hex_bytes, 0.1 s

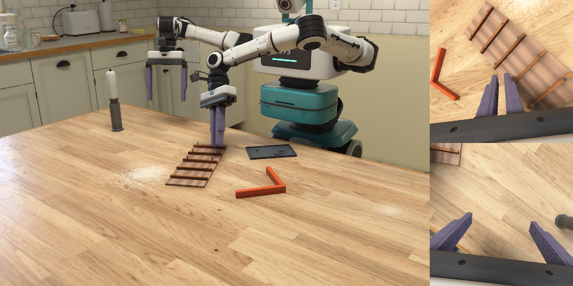R -191 387 1516, -5 97 -23, -97 0 23, 117. L -9 458 1222, -5 85 -52, -61 38 69, 12. Base. Camera 1275, -1 35 94, 100 3 0

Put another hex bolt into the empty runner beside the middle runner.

8008008008008008001517437B280381B736981E19800800800
